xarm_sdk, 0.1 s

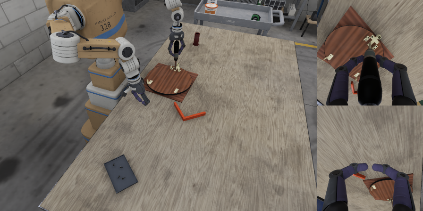R 429 -330 122, 15 10 -98, -89 45 -9, 8, tips 0 -13 130, 0 12 130. L 455 127 147, 5 -2 -100, 71 70 2, 23, tips 0 20 146, 0 -20 146. Base. Camera 756 -962 824, -25 65 -71, 93 36 1
right.set_servo_cartesian([429.0, -330.2, 121.5, -174.7, 9.1, -115.9])
right.set_gripper_position(57)
right.move_thumb(0.0, -13.0, 130.2)
right.move_index(0.0, 12.0, 130.5)
left.set_servo_cartesian([455.1, 126.9, 147.0, 178.7, 2.7, 134.4])
left.set_gripper_position(158)
left.move_thumb(0.0, 19.6, 145.5)
left.move_index(0.0, -20.5, 146.1)
base.move(0.0, 0.0, 0.0)

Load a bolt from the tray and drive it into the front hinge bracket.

right.set_servo_cartesian([429.2, -330.1, 121.3, -174.7, 9.1, -115.9])
right.set_gripper_position(58)
right.move_thumb(0.0, -12.9, 130.3)
right.move_index(0.0, 12.2, 130.6)
left.set_servo_cartesian([454.5, 128.3, 142.7, 178.9, 2.4, 134.4])
left.set_gripper_position(60)
left.move_thumb(0.0, -4.3, 134.6)
left.move_index(0.0, 15.2, 127.5)
